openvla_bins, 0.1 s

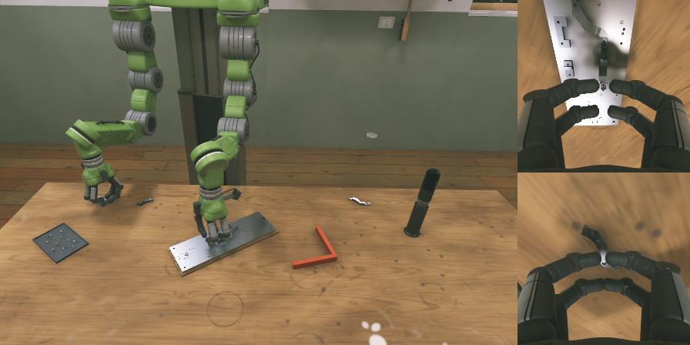R -522 102 1116, 7 87 50, 59 -44 68, 4, tips 18 -10 130, 18 10 131, -18 6 129, -18 -6 129. L -133 187 924, -5 87 49, 54 43 -72, 10, tips 18 13 131, 18 -13 131, -18 -13 131, -18 13 130. Base. Camera 717, 1 -84 -55

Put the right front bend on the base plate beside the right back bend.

128 126 127 128 128 128 0 128 128 128 128 128 128 128 128 128 128 128 128 128 128 128 128 128 128 21 128 128 128 128 128 128 128 128 128 128 128 128 128 128 128
